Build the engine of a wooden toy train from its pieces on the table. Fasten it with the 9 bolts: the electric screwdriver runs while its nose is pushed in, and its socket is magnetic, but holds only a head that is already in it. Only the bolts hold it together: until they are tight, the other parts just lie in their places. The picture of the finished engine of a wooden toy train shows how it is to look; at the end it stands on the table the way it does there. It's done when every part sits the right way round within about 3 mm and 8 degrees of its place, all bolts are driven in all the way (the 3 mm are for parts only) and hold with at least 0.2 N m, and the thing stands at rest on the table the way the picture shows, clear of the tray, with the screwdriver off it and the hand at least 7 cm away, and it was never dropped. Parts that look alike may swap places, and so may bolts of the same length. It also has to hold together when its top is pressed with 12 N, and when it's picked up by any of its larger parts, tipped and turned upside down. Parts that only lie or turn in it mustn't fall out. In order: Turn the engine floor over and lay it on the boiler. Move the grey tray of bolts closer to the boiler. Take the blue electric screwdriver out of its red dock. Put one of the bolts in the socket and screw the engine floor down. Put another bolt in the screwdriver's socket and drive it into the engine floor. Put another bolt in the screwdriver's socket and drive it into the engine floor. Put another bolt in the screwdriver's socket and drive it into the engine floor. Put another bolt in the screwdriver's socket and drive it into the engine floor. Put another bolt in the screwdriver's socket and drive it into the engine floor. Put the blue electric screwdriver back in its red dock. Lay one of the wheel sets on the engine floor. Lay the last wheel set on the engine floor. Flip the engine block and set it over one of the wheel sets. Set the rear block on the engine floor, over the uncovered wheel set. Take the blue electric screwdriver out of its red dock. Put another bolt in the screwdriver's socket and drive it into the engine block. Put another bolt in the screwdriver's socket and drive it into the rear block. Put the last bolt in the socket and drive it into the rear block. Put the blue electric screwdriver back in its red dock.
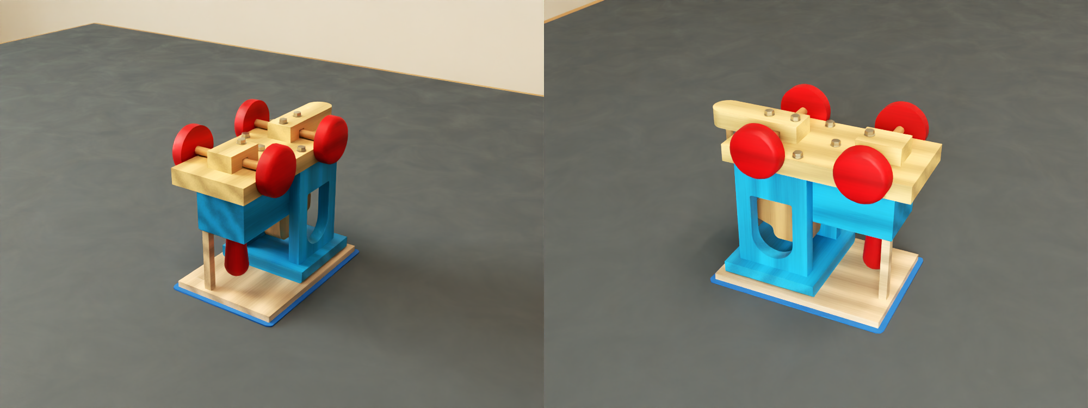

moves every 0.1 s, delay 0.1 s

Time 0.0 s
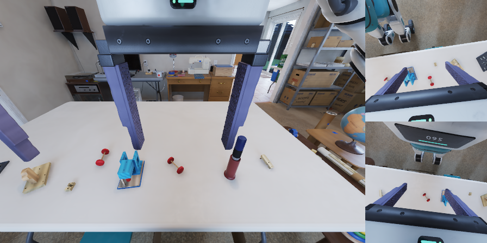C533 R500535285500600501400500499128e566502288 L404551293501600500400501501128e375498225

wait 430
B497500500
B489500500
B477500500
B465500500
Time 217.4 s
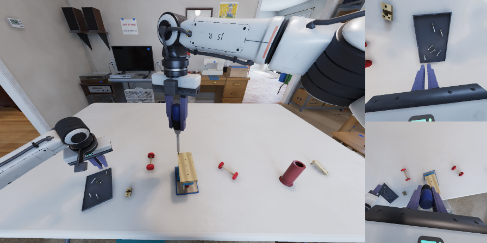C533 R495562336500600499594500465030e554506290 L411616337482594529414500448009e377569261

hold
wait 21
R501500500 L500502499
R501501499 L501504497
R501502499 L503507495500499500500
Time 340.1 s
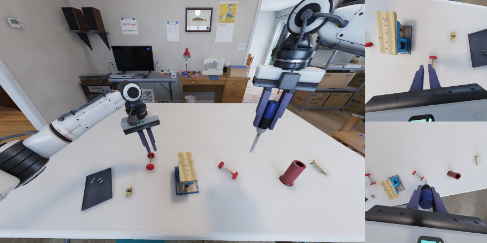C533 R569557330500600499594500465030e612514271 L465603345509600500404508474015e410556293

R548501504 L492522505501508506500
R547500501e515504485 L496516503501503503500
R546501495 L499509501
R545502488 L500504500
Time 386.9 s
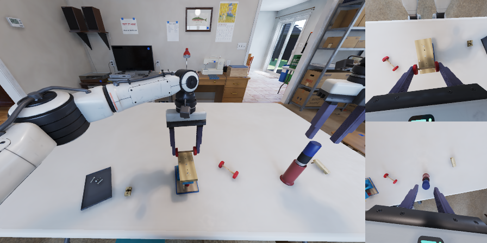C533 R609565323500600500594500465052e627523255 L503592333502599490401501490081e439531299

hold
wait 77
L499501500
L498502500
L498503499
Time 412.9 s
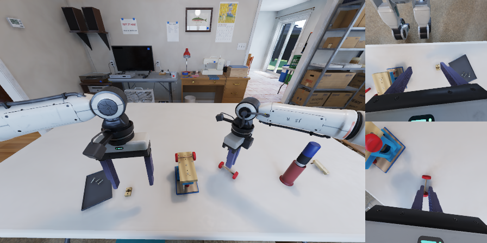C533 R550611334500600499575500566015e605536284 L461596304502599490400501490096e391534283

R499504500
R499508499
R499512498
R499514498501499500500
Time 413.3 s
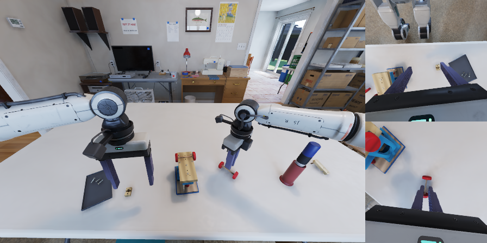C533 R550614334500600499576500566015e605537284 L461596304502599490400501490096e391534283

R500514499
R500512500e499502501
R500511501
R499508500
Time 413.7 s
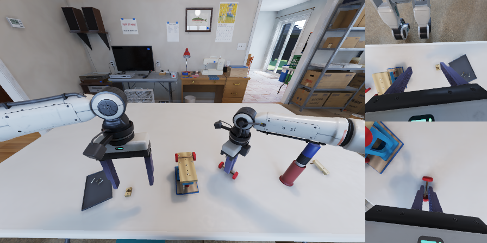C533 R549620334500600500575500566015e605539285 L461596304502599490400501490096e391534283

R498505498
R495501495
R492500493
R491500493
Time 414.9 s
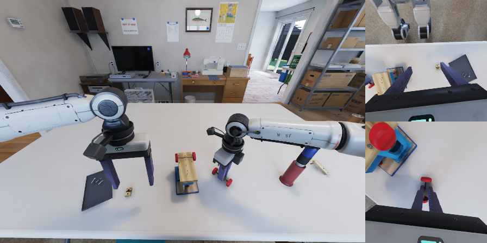C533 R541622326500600500575500566015e603540286 L461596304502599490400501490096e391534283

R499500499
hold
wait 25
R500499500
R500497500
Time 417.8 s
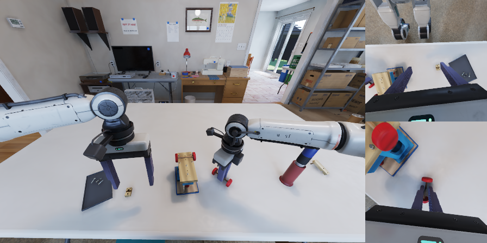C533 R541621326500600500575500566015e603540286 L461596304502599490400501490096e391534283

R500491499
R500486499500499500500
R500484500500495500500
R500484500499489500500
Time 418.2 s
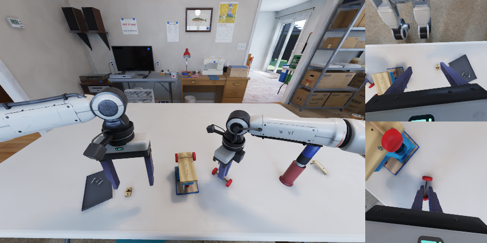C533 R541616326500600500573500569015e604537285 L461596304502599490400501490096e391534283

R500487500499481500500
R500491500500474500540
R500494500500470500540
R499495500500467500540e499496500
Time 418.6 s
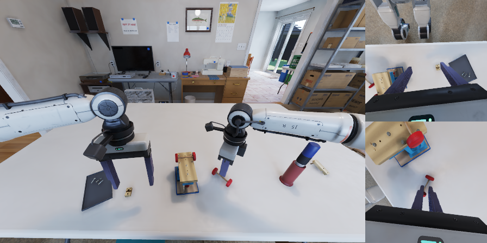C533 R541612326501600500543500590015e604536285 L461596304502599490400501490096e391534283

R499496500500466500540
R500495500500466500540
R500495500500466500540
R499496500500466500537 L500500500
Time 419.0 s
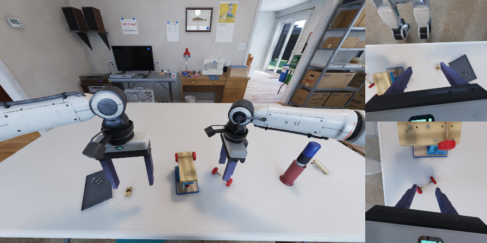C533 R541609325500600500493500600085e604535285 L461595304502599490400501490096e391534283

R500496500499467500500
R500495500499467500500
R500495500500471500500
R500496499500476500500
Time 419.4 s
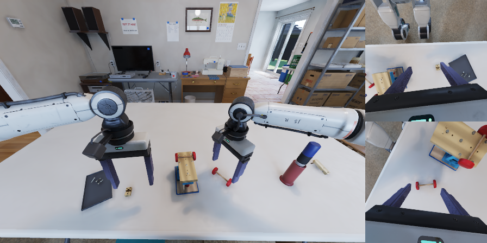C533 R541607325500600500447500585101e604535285 L461596304502599490400501490096e391534283

R500496499500484500500
R500495500500492500500
R499496500
R499499500e499495500
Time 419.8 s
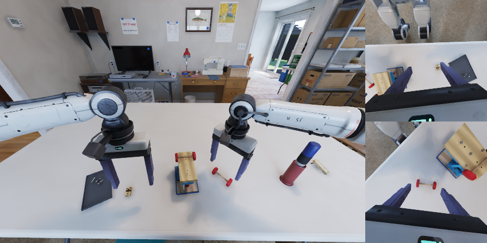C533 R541605325500600500434500575101e604534285 L461596304502599490400501490096e391534283

R499504500
R500507500
R500508500
R500506501
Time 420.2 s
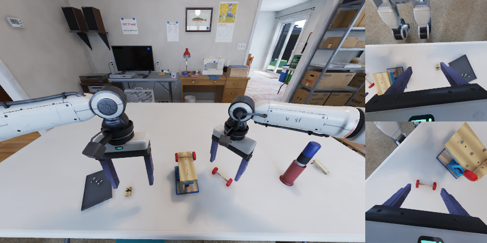C533 R541607325500600500434500575101e604534285 L461595304502599490400501490096e391534283

R500504501
hold
hold
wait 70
R501501500499499501500
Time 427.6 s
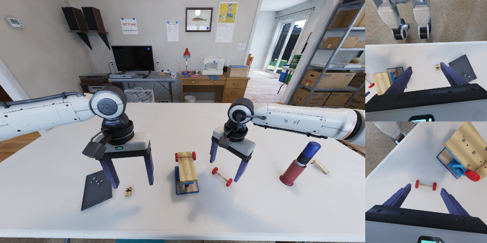C533 R541608325500600500434500575101e604535285 L461595304502599490400501490096e391534283

R501503500498499502500
R501507501497500504500
R502510502496501505500
R502514502497501504500
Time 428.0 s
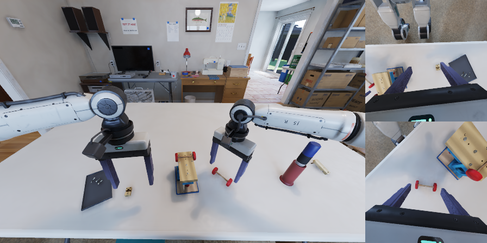C533 R541611326495600495434500575101e605537285 L461595304502599490400501490096e391534283

R500516500498500502500
R499516499499499501500
R498514498
R499511499
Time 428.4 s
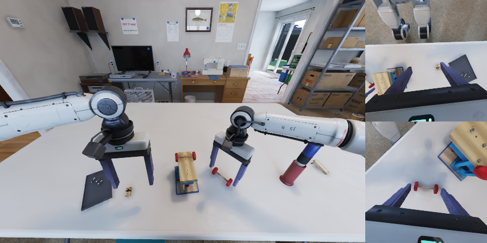C533 R541618326493600493434500575101e605541285 L461595304502599490400501490096e391534283

R500508499
R500504499
R500502499
R500501500
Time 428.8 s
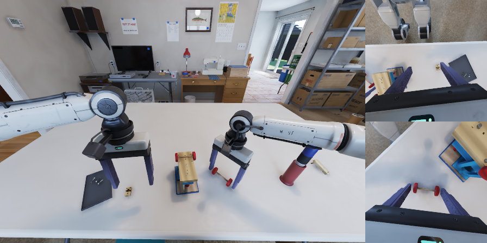C533 R541620325493600493434500575101e605542285 L461595304502599490400501490096e391534283

hold
R500500500500500500460
R500500500500500500460
R500500500500500500460
hold
R500500500500500500460
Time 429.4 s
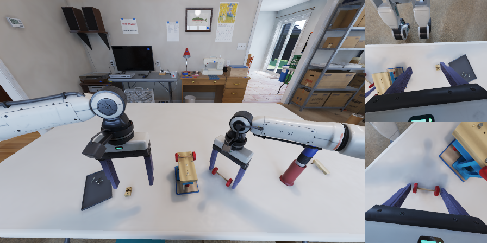C533 R541620325493600493434500575082e605542285 L461595304502599490400501490096e391534283

R500500500500500500490
R500500500500500500490
R500500500500500500490
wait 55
R500499500 L499500500
R500498500 L497503502501499500500
R499494500 L494507504502499500460
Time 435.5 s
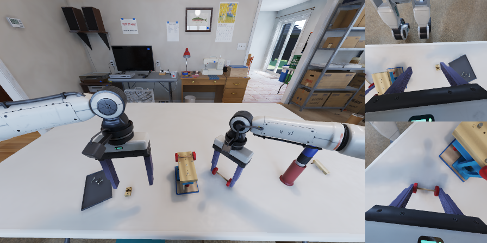C533 R541620325493600493434500575081e605542285 L461596304502600491401501490096e391534282

R499487500500501500500 L487515507503499500460
R499480500500504500500 L480523510504499501460
R497474499499510499500 L476528513505499501500
R495470499498517498500 L476530514505499501500
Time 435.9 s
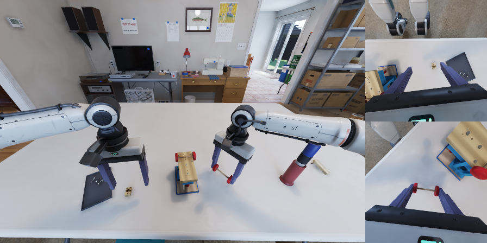C533 R540610325493600494442501582081e605538284 L452607309501600497401501488066e385538278

R493468498499524497500 L482527510504499500462e489508489
R493467498499530497500 L489520507503500500500
R493467498499532497500 L495512504
R492468498498533497500e492479501 L499507502
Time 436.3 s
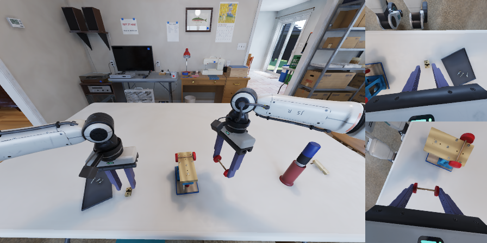C533 R537598324495600495478504597081e603531285 L447615312501600500401501488039e382542275

R491468498499534497500
R491468498499534497500
R489471497499534498500
R486477496499534498500
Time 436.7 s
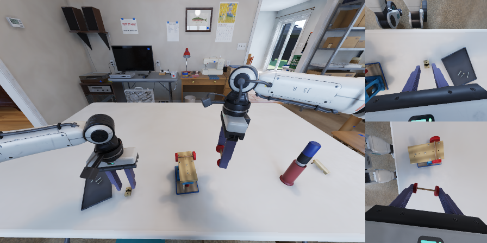C533 R533583323496600495530505595081e599522286 L448615312501600500401501488039e382542275

R480485495500534498500
R475491493500534497500e481484504
R470496491500534498500
R467499491501534498500
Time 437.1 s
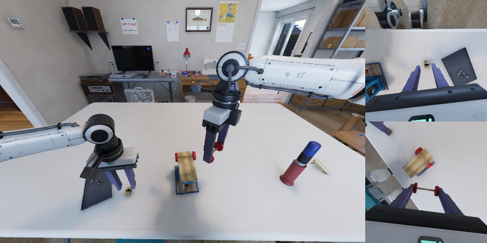C533 R522578321498600497573504568081e590515288 L448614312501600500401501488039e382542275

R469504491501534498500 L500500500
R471508492500533499500
R474513493500529500500
R479517494501523500500
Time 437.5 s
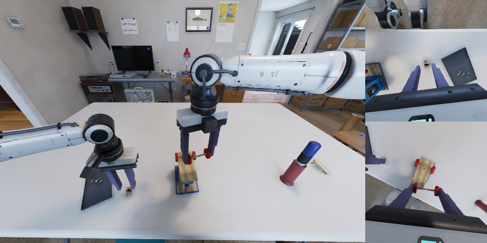C533 R509582317500600498597501526081e580512291 L448614312501600500401501488039e382542275

R485519496501514500500
R491518498500507500500
R496515499500503500500
R498511499
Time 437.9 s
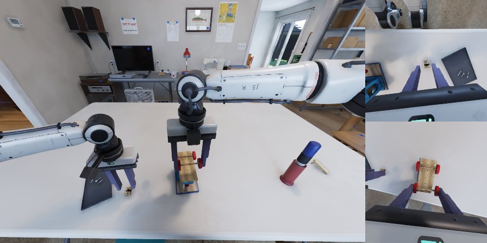C533 R504589316500600499599500511081e576514292 L448615312501600500401501488039e382542275

R500506499
R500503500
hold
hold
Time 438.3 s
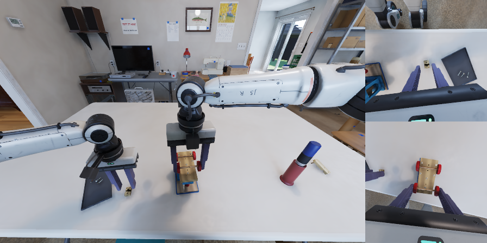C533 R504591316500600499599500512081e576515293 L448615312501600500401501488039e382542275

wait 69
R499501500
R499502500
R499503500
R498503500e498498500
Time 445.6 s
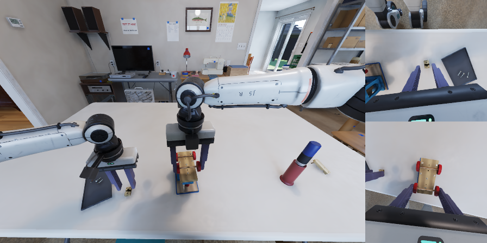C533 R504592316500600499599500512081e575515293 L448615312501600500401501488039e382542275

R498504500
R499505500
R501506499
R501506499
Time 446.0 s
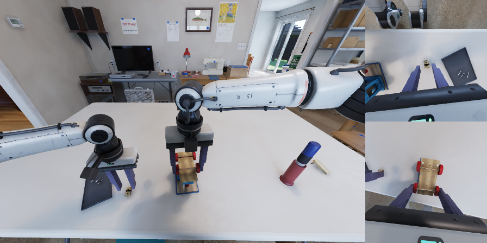C533 R504595316500600499599500512081e575516293 L448615312501600500401501488039e382542275

R500505500
R499505500
R500505500
R500505500
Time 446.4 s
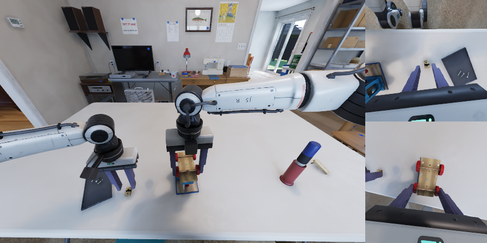C533 R503597316500600499599500512081e575517294 L448615312501600500401501488039e382542275

R500504500
R500503500
R500502500
hold
hold
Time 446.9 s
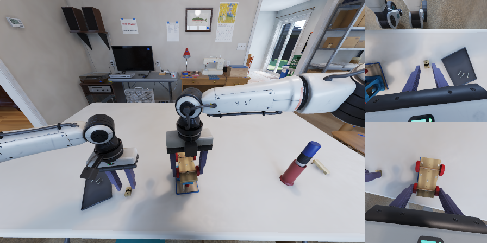C533 R503598316500600499599500512081e575517294 L448615312501600500401501488039e382542275

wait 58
R500501500500500500515
hold
hold
hold
R500501500
hold
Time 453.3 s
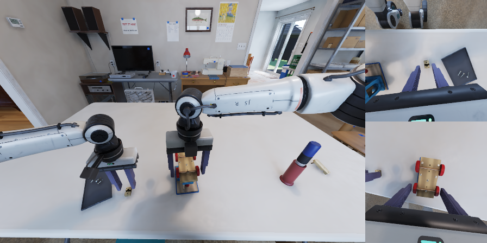C533 R504598316500600499599500512096e575517294 L448615312501600500401501488039e382542275

R500499500 L500501500
R500498500 L499502500
R500495500 L499505499
R500490501 L498509499
R500484501 L498512499
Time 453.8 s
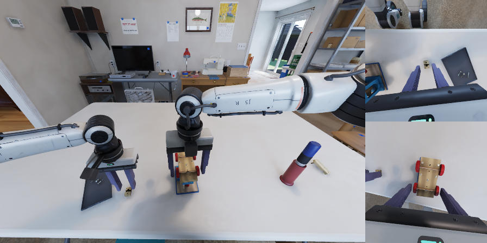C533 R503597316500600499599500512096e575516293 L447616312501600500401501488039e382543275

R500478500 L499512500
R500476499 L500511500
R500482499 L500510500
R500490500 L500508500
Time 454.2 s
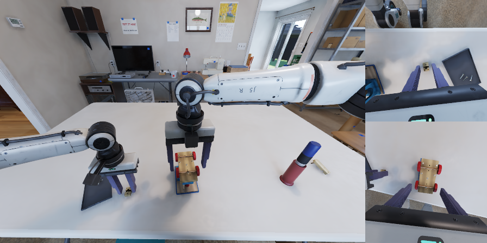C533 R503587316500600499599501511096e575512292 L447621312501600500401501488039e382545275

hold
L500501500
L500500500500500500461
hold
R500500500
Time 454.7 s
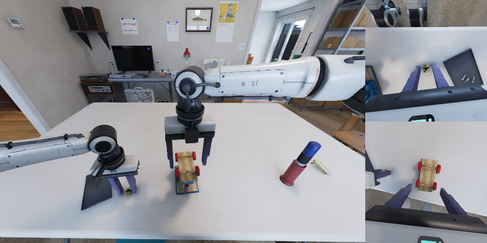C533 R503586316500600499599500512096e575512292 L447623312501600500401501488039e382546275

hold
hold
hold
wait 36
R500499499500500501500
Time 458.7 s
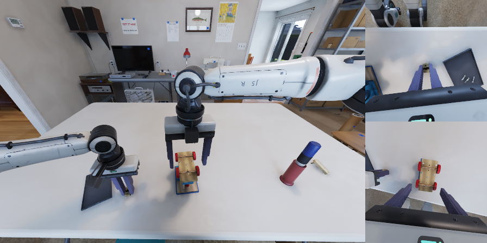C533 R503586316500600499599500512096e575512292 L447623312501600500401501488019e382546275

R500498498500499503500 L500498500
R499495494500498507500 L500494500
R498490488500497514500 L501486501
R497484483501496522460 L502478501500502499500
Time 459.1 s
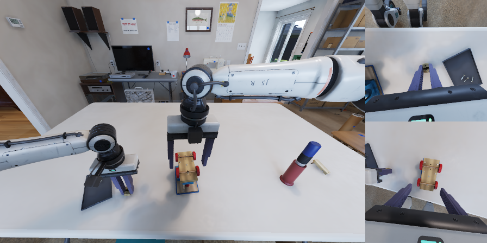C533 R503583313488599499598512514096e583513290 L447620312501600500401501488019e382544274

R497478479502495528460 L505471501500507495500e496487495
R497475477502494531460 L507468501501513491500
R501476479503493533500 L510465501502519487500
R506479485504493533460 L512464500503523483500
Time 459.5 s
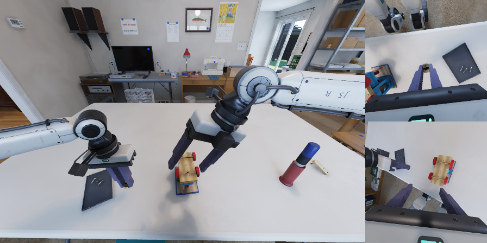C533 R502574304445584500581553524071e610525278 L450607312514599501401514507019e378541271

R514482494504494533478 L514463500505525481500
R518484503504495533500 L513463500508526480500
R518484513505496533500 L513464500510526480500
R516483521506497533500 L512464500511525480500
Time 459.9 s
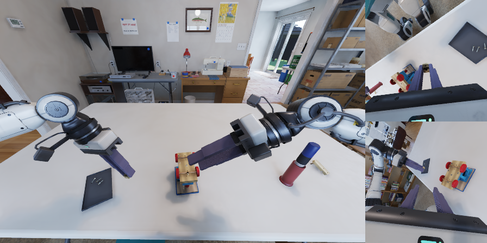C533 R509566304412547500544583534049e628544258 L456590312543590501419538546019e372541262

R513484526507497531500 L512462501513524480500
R509485527507498528500 L513461501515523480500
R501488522505499523500 L514462502517522480500
R493492514503500516500 L516465502519520480500
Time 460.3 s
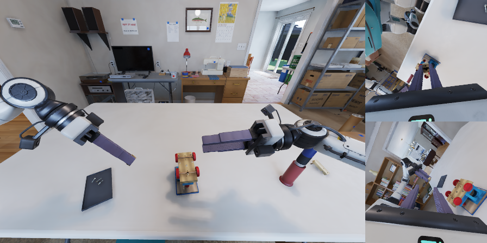C533 R513560315400508500507590543049e628557256 L462573312568573500454543578019e370543257

R488496507502500508500 L521471503520519480500
R487499503 L527479503521517480500e500509500
R491500501e498500506 L533487504523515480500
R495500499 L536491504524513480500
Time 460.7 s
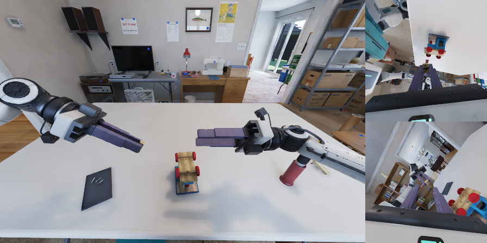C533 R509557317400500500500590545049e625560259 L474562314587550499488523597019e370546257

L537494504525512480500
L538496505526510480500
L538496505527507479500
L536496504526505480500
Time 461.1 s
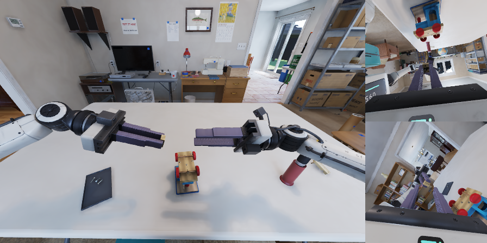C533 R508558317400500500500589545049e625559259 L490560316598522499504485599019e374559261

L532496504523504483500
L526496503519502486500
L516497502512500491500e515526503
L507499501506500495500
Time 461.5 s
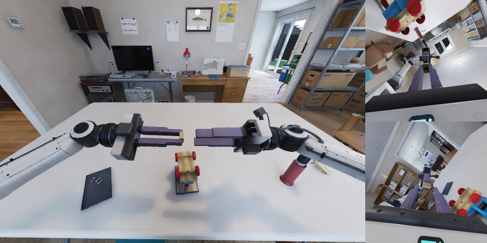C533 R508558317400501500501589545049e625559259 L501558317600501499502458591019e382573265

L502500500
L501500500501500500500
hold
hold
